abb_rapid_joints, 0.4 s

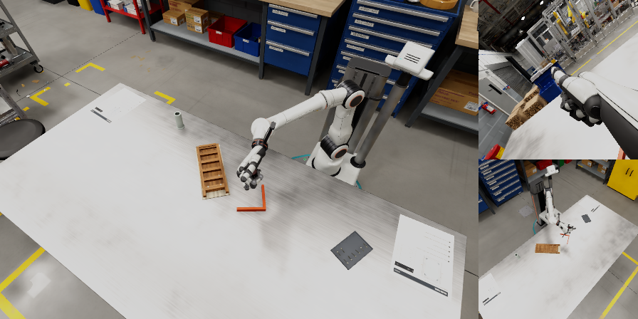R joints 38 0 104 69 64 -37, 667 -135 1016, 54 80 -26, 83 -55 3, 0, tips 92 136 113, 31 54 89, 8 50 79, -17 52 71, -40 57 89. Torso joints 179. Base. Camera 1151 50 1847, -54 -32 -78, -51 86 0
MoveAbsJ [37.5,0.0,103.9,69.2,63.9,-37.3], vmax, fine, tool0;
g_MoveTo 0.0;
Set_thumb [91.9,135.6,113.2];
Set_index [31.3,53.8,88.6];
Set_middle [7.9,50.4,79.5];
Set_ring [-16.7,51.6,70.8];
Set_little [-39.7,57.2,89.5];
Set_torso [178.8];
Set_base [0.0,0.0,0.0];

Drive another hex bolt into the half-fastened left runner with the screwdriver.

MoveAbsJ [46.0,7.8,96.3,71.5,72.7,-40.6], vmax, fine, tool0;
Set_thumb [91.0,136.3,112.9];
Set_index [31.5,57.6,84.8];
Set_middle [7.8,54.2,78.1];
Set_ring [-16.8,52.4,69.3];
Set_little [-40.0,58.4,88.0];
Set_base [0.1,0.0,0.0];
